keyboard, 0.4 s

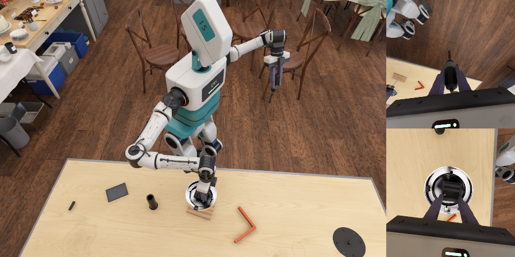R 28 1086 487, 0 100 0, 36 0 93, 48. L 430 881 1027, 12 95 -29, 92 1 40, 30. Base. Camera 2026, -2 77 63, 100 3 0

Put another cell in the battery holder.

R> r5 z15 L> x30
